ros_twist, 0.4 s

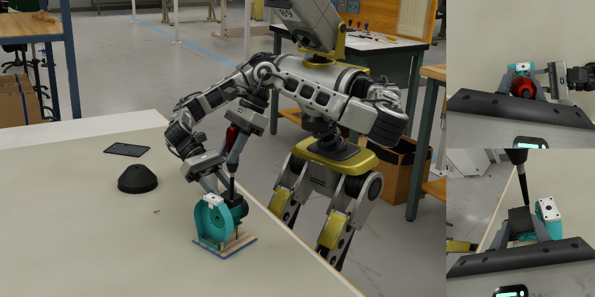R 498 74 129, -5 84 -54, 100 6 0, 46. L 525 117 258, 46 -12 -88, -27 -96 -1, 30. Base. Camera 1278 920 724, -62 -68 -38, -74 67 1

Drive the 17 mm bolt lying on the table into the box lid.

right_twist: {linear: {x: 0.000, y: 0.000, z: 0.000}, angular: {x: 0.00, y: 0.00, z: 0.00}}
right_gripper: {position: 0.042}
left_twist: {linear: {x: 0.001, y: 0.001, z: 0.022}, angular: {x: 0.00, y: 0.00, z: 0.00}}
left_gripper: {position: 0.000}
cmd_vel: {linear: {x: 0.000, y: 0.000}, angular: {z: 0.000}}
